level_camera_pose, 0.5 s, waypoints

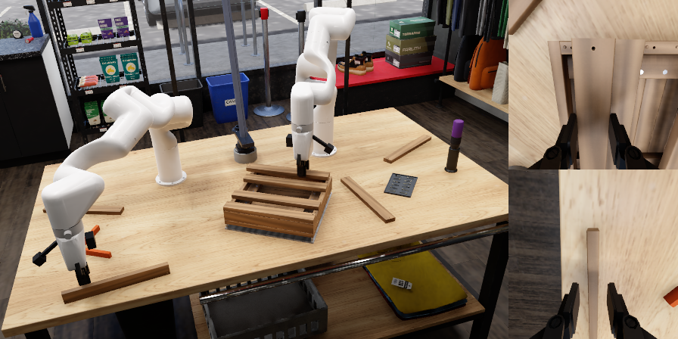R -533 859 997, 0 100 1, -35 -1 94, 33. L 124 810 1448, 0 100 0, -33 0 -94, 37. Camera 946, -3 49 87, 100 6 0
R367715499500600501465499594033 L531703612500600500467500406037

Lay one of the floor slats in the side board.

R367718499500600500465501594033 L531702612500600500467500406028
